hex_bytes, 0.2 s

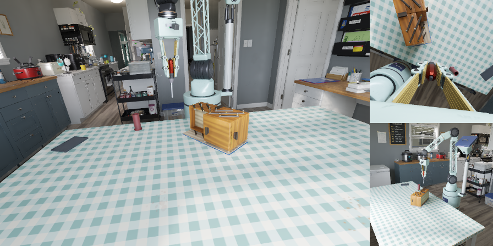R -79 109 939, -3 100 0, -92 -3 -39, 27. Base. Camera 430, -2 39 92, 100 6 0

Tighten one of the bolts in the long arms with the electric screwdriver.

90A6007DD8038136E9FF4800800800
